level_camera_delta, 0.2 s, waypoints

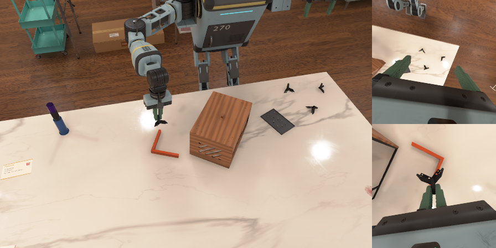R -132 919 823, -7 99 -11, -91 -11 -41, 9. L 629 682 1277, 0 100 0, 98 0 20, 110. Base. Camera 1082, -1 76 65, 100 1 0

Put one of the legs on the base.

R530490490503469509497 L500499499 B500500500
